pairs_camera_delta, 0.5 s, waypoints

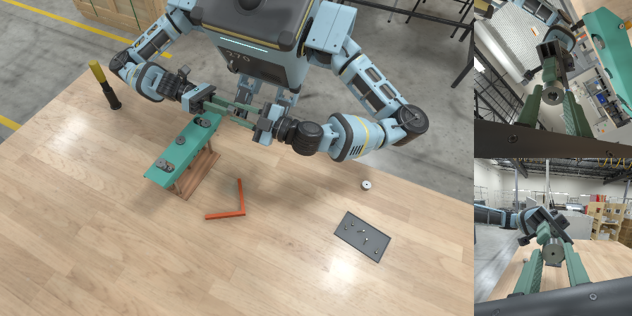R -29 -141 821, 86 38 -34, -50 53 -68, 30. L 0 -129 811, -89 -37 27, -31 92 25, 30. Base. Camera 901, -2 -54 -84

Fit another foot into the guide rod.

R: position x=+0 y=-1 z=-1 rotation rx=+0.1 ry=+0.0 rz=+0.0 grip=-15 | L: position x=+0 y=+1 z=+1 rotation rx=+0.0 ry=+0.0 rz=+0.0 grip=+16 | base forward=+0 left=+0 turn_left=+0.0
